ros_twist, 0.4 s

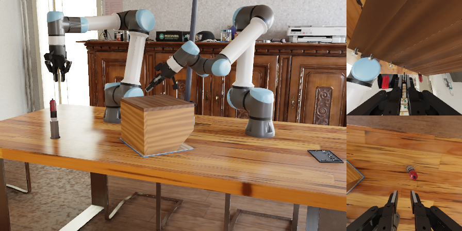R 480 -482 302, 0 0 -100, 11 -99 0, 27. L 304 -88 249, 7 -72 -69, 100 9 0, 6. Camera 1868 602 491, -92 -33 -22, -34 94 0

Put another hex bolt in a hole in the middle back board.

right_twist: {linear: {x: 0.000, y: 0.000, z: 0.000}, angular: {x: 0.00, y: 0.00, z: 0.00}}
right_gripper: {position: 0.027}
left_twist: {linear: {x: -0.001, y: 0.010, z: -0.013}, angular: {x: 0.00, y: 0.00, z: 0.00}}
left_gripper: {position: 0.000}
